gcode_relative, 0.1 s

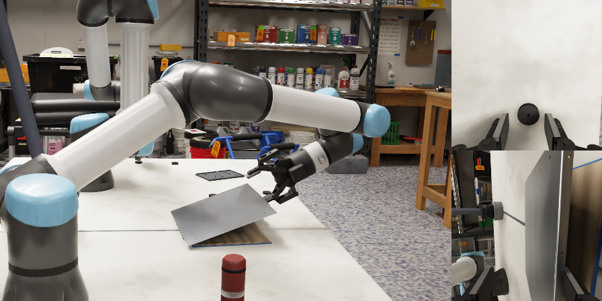R 523 14 108, -89 -8 -45, 45 4 -89, 71. L 208 763 40, 0 0 -100, 8 100 0, 40. Camera 232 -1391 485, 14 97 -19, 99 -13 4

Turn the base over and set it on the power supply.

T1 G91 G1 X0.0 Y-0.1 Z0.0 A0.0 B0.0 C0.0 S70.1
T2 G91 G1 X0.1 Y0.0 Z0.0
